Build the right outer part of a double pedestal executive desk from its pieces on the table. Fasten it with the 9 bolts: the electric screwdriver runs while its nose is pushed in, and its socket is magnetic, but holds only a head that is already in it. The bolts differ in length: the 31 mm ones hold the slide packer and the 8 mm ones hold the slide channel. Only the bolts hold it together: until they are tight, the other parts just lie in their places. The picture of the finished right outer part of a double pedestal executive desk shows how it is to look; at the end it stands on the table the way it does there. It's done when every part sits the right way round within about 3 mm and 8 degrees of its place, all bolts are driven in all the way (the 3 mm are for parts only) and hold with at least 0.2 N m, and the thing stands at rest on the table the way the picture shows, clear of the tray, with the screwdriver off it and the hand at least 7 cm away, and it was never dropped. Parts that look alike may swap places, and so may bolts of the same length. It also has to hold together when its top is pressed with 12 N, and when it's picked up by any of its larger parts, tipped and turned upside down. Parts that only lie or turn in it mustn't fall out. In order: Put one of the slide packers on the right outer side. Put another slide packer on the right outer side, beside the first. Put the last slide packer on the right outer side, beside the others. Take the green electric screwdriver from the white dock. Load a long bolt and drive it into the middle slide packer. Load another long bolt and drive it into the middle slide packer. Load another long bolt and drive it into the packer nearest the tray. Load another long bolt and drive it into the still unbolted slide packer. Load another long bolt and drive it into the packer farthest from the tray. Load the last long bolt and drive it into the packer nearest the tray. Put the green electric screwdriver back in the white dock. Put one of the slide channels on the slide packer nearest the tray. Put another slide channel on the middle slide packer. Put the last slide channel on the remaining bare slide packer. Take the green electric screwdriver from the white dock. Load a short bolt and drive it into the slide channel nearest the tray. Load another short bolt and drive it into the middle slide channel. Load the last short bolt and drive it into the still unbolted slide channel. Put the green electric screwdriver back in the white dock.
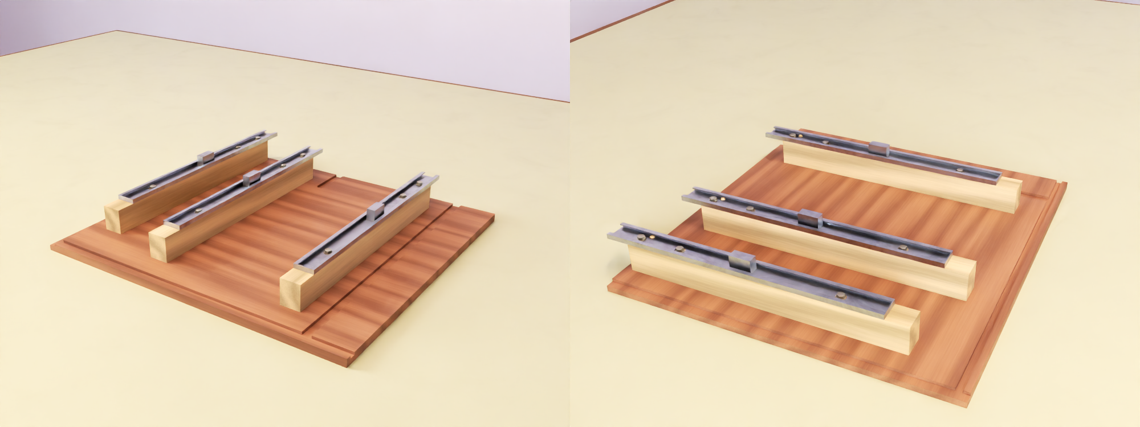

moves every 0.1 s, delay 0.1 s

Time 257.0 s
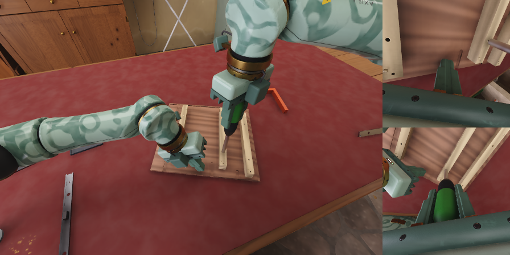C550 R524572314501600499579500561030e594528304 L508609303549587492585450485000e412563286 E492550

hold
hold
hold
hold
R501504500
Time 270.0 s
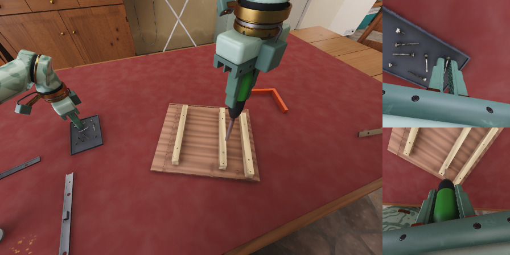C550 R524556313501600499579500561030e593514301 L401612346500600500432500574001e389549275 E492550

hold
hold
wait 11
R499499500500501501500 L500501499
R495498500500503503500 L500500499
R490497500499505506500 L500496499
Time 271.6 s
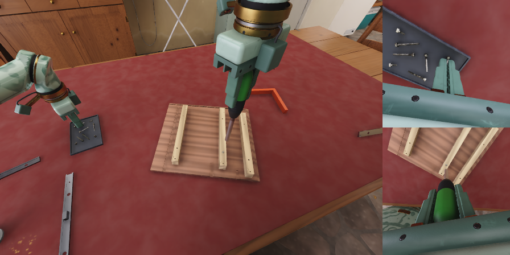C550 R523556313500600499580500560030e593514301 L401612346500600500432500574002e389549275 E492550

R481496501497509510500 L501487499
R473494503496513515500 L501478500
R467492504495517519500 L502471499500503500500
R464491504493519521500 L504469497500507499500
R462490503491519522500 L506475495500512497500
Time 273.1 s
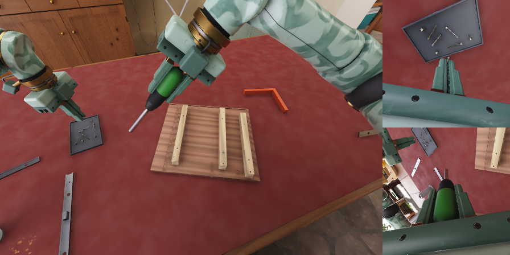C550 R484555317436577491577564501030e582544308 L415594338519598502515495599002e381542268 E492550

L515497490508528494500
L515497491509528495500
L515496491509528495500
L516496491510527495500
L516497491511528495500
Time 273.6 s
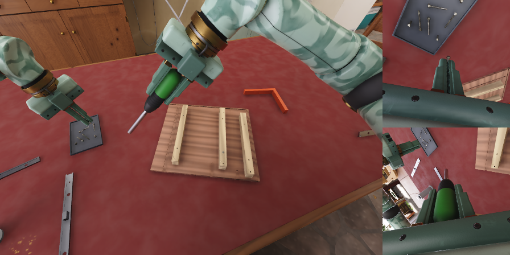C550 R483556317436577491577564501030e582544308 L424593333531595504565475572002e378543264 E492550

L516497491511527495500
L516497490512527495500
L516497490513527495500
L515497490513526495500
L515497490514526495500
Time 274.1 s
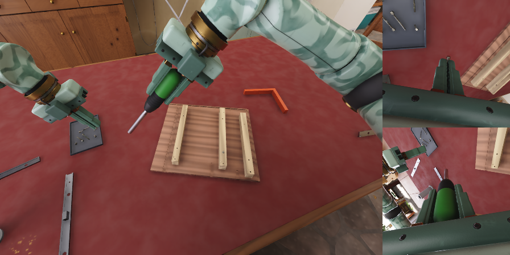C550 R483556317436577491577564501030e582544308 L432592328541591506587459529002e376545261 E492550

L515497490515526495500
L515497490515525496500
L515496491515525496500
L516496491517526495500
L516496490518526495500
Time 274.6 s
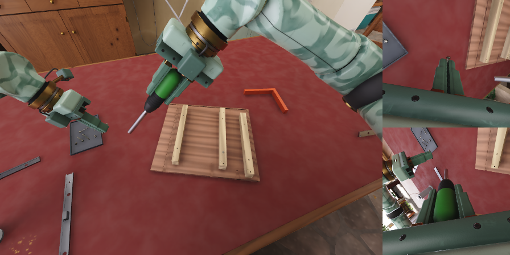C550 R483556317436577491577564501030e582544308 L441590323552585507582452469002e374548258 E492550

L515496490519525496500
L515496490519524496500
L516497490518523496500
L516497490519522496500
L515497490520522496500
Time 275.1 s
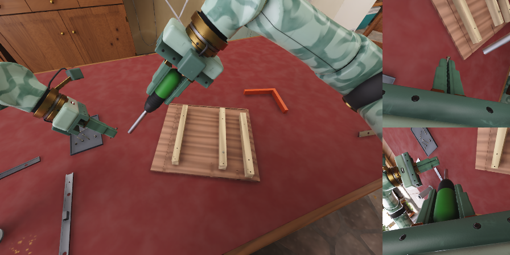C550 R483556317436577491577564501030e582544308 L449589318562578508552466422002e373550255 E492550

L514497490519521496500
L513497492518519497500
L512497493515515497500
L508498495510510498500e498499499
L504499496505506499500
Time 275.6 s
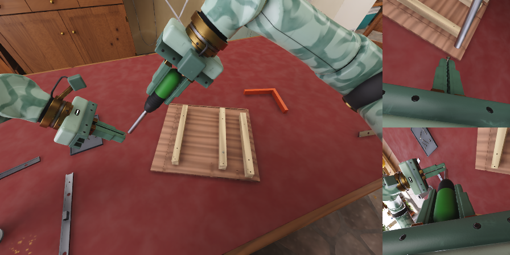C550 R483556317436577491577564501030e582544308 L457588314570570509518494402002e372553253 E492550

hold
hold
hold
L500500500501500500500
hold
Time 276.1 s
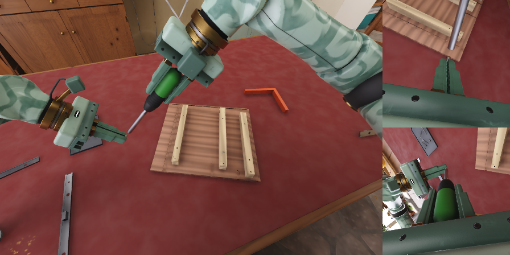C550 R483555317436577491577564501030e582544308 L458587313572569508513499401002e372552252 E492550

L500499499
hold
hold
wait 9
L501499499500500500509
L502498499
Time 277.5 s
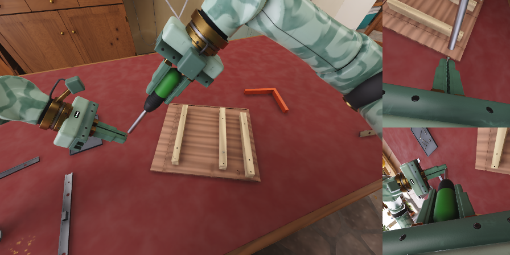C550 R483555317436577491577564501030e582544308 L458587313572569509513500401002e372552252 E492550

L503496500
L504495500
L504495500
L504495499
L504495499
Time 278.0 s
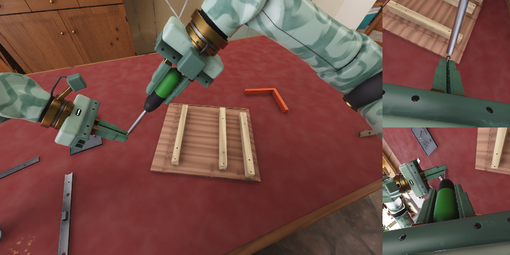C550 R483555317436577491577564501030e582544308 L459586313572569509513499401003e372552253 E492550

L503495500
L502496500
L502497500
L502497499
hold
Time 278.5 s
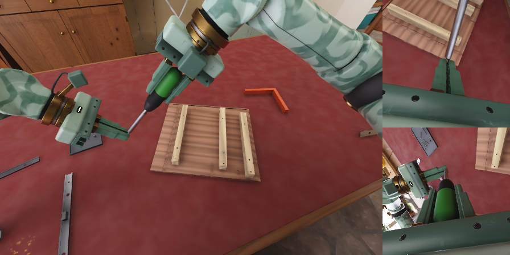C550 R483555317436577491577564501030e582544308 L460584313571570509513499401003e373551254 E492550

hold
hold
hold
hold
hold
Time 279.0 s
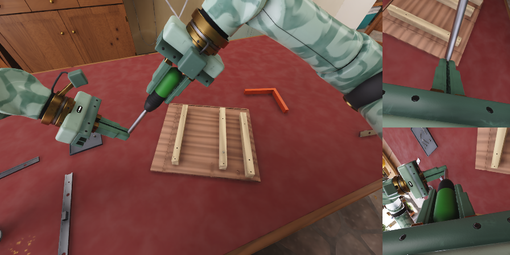C550 R483555317436577491577564501030e582544308 L461583313571570509513499401003e373551254 E492550

hold
hold
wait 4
L501499500500500500490
hold
R500500499
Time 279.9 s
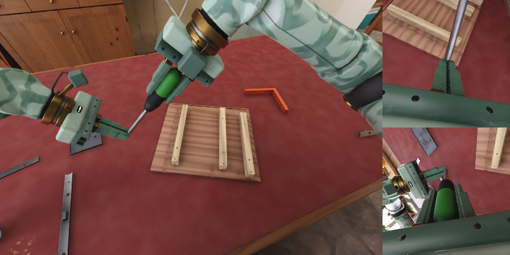C550 R483555317437577491577564501030e582544308 L461584313571570509513499401002e373551254 E492550

R500500498
R500500497
hold
L500499499
R499499499500498501500
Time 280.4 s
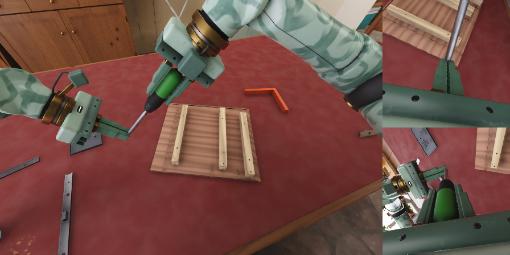C550 R483555316437577492577564501030e582544308 L461583313571570509513499401002e373551255 E492550

R499500500502497501500
R499500500506492501500
R499500500511487502500
R499500499514484502500
R499500499514483502500 L501498499500500499500
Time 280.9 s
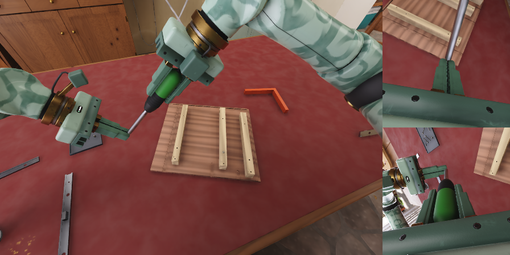C550 R483555316436577491575564515030e582543308 L460584313571570509513499401002e373551254 E492550

R499500499515482502500
R499500499515482502500
R499500499516482502500
R499500499516482502500
R499500499516481502500
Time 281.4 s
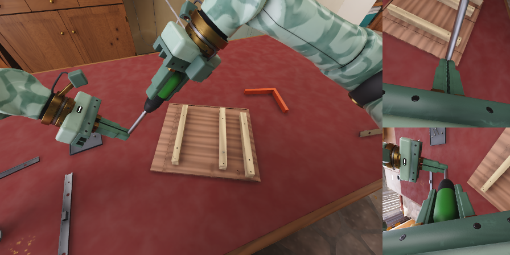C550 R483555316437577491559555558030e583542308 L460584313571570509513499401002e373551254 E492550

R499500499515481502500
R499500499515482502500
R499500499514483503500
R500500499512486502500
R500499499509489501500
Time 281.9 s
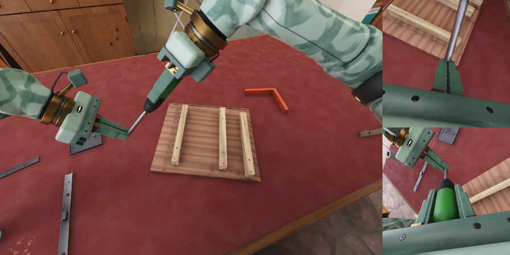C550 R483555316437577491533537587030e583540308 L460583313571569509513499401002e373551254 E492550

R500499500505494501500
R499500500502498500500
R500500499
hold
hold
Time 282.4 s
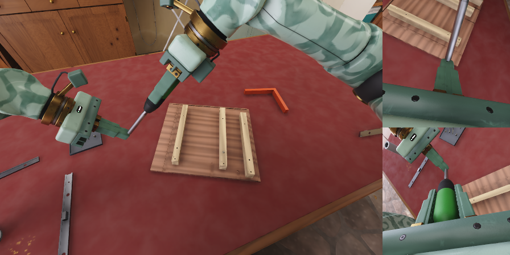C550 R483555316437577491526532591030e583539308 L461583313572569509513499401000e373551254 E492550

hold
hold
hold
hold
hold
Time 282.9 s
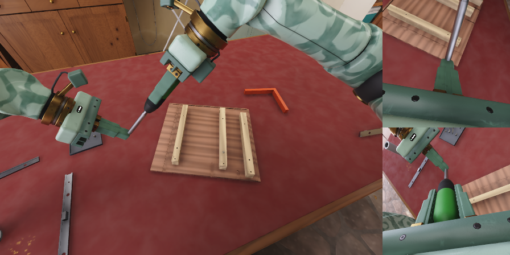C550 R483555316437577491526532591030e584540308 L461583313572569509513499401000e373551254 E492550

hold
hold
hold
hold
hold
hold
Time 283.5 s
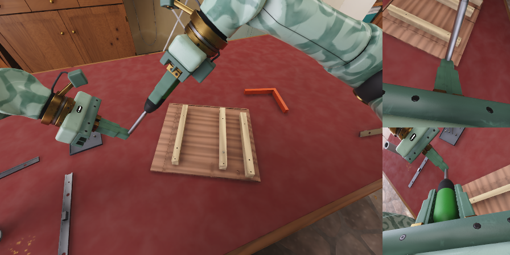C550 R483555316437577491526532591030e584539308 L461583313572569509513499401000e373551254 E492550

hold
hold
hold
hold
hold
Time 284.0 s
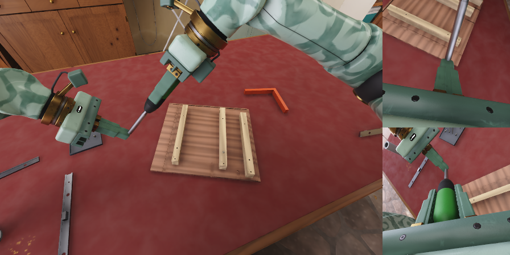C550 R483555316437577491526532591030e584539308 L461583313572569509513499401000e373551254 E492550

hold
hold
hold
hold
hold
hold
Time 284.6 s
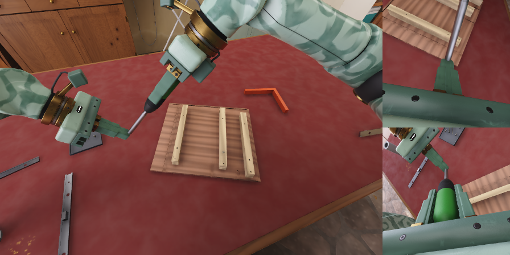C550 R483555316437577491526532591030e584539308 L461583313572569509513499401000e373551254 E492550

hold
hold
hold
hold
hold
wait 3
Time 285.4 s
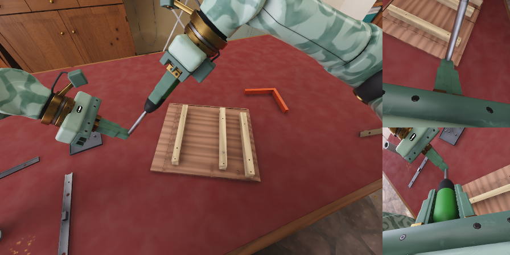C550 R483555316437577491526532591030e584539308 L460583313572569509513499401000e373551254 E492550

hold
hold
hold
hold
hold
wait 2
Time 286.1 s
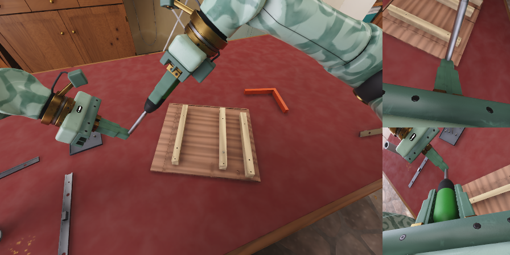C550 R483555316437577491526532591030e584539308 L461583313572569509513499401000e373551254 E492550

hold
hold
hold
hold
hold
hold
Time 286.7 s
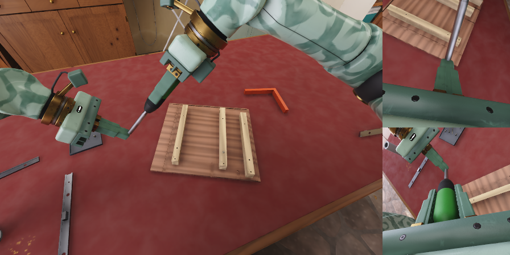C550 R483555316437577491526532591030e584539308 L461583313572569509513499401000e373551254 E492550

hold
hold
hold
hold
hold
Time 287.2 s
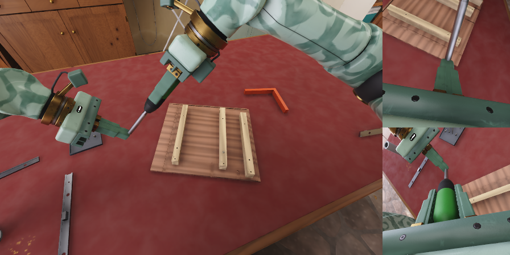C550 R483555316437577491526532591030e584539308 L461583313572569509513499401000e373551254 E492550

hold
hold
hold
hold
hold
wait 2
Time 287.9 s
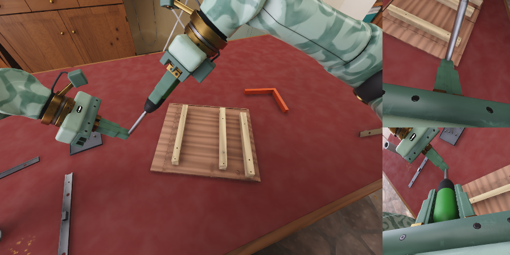C550 R483555316437577491526532591030e584539308 L461583313571569509513499401000e373551254 E492550

hold
hold
hold
hold
hold
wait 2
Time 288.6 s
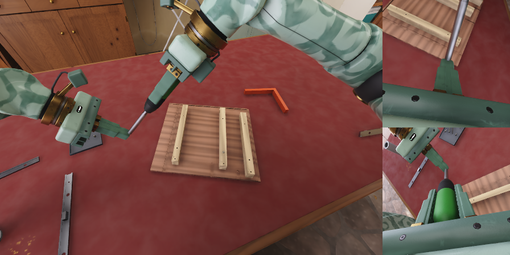C550 R483555316437577491526532591030e584539308 L461583313572569509513499401000e373551254 E492550

hold
L501500500500500500516
hold
hold
hold
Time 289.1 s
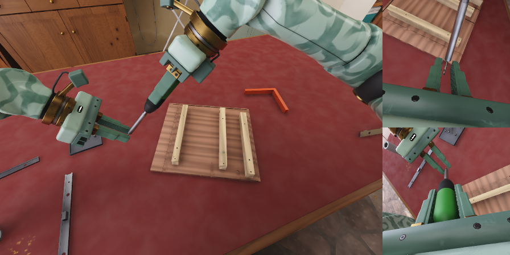C550 R483555316437577491526531591030e583540308 L461584313572569509513499401016e373551255 E492550

R500498500 L498498499
R501497500 L496496499
R503495500 L492492498
R505493500 L488487497499499500500
R510491502500501499500 L490486499497497501484
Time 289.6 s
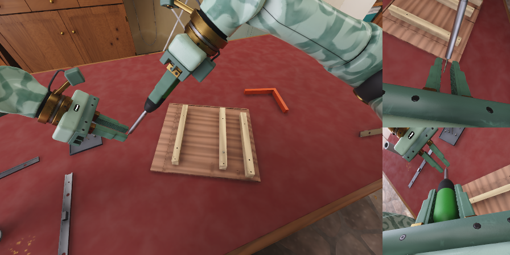C550 R483555316437577491526532591030e584539308 L459582313572569509513499401016e372550253 E492550

R517490506499503496500 L498490502493494503500
R526491514497506490500 L510496506489490505500
R535493522496509485500 L523502511484486507500
R540495528495512481500 L531507514482483509500
R542497531496514479500 L536510515481480510500
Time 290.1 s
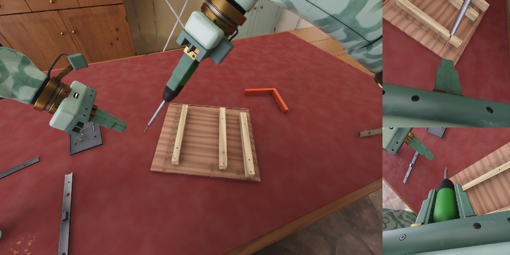C550 R494551322448585493538531587030e588531307 L461578316565575507528484405000e376547260 E492550

R543497533497516478500 L536511515482479510500
R544497533499517477500 L534511514484480510500
R544497531499516478500 L534510514485479510500
R540497528500515480500 L536510514486478510500
R532497522501512485500 L537511515486477511500
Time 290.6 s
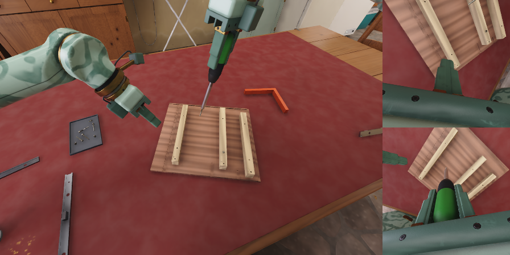C550 R518550339483599497570514570030e586515304 L480584324548588501564465432000e395544281 E492550

R521497514502508490500 L537511515487476512500
R512498507501504494500 L535510514489477511500
L531507512491479510500
L523505508494484508500
L516503505496489505500
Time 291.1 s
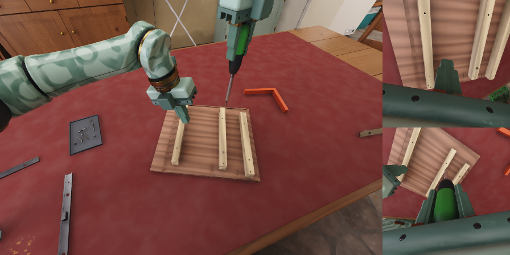C550 R528549346500600499580501560030e583509303 L498590331530595496592470473000e422540293 E492550

L508502503498494503500
hold
hold
L500499499
hold
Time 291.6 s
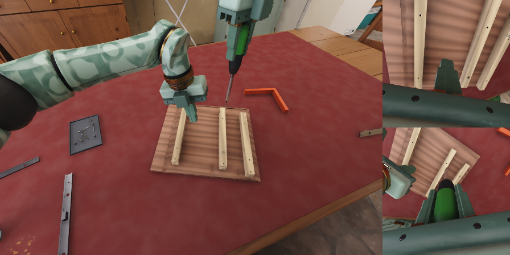C550 R528549346500600499580501561030e583509303 L503591333525597495595475484000e429539295 E492550

hold
hold
hold
hold
hold
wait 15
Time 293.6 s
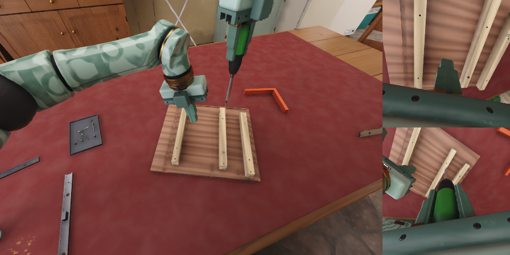C550 R528549346500600499580501561030e583509303 L503591333525597495595474484000e429539295 E492550

hold
hold
hold
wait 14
R500500500 L500501499
R500502500 L501506499
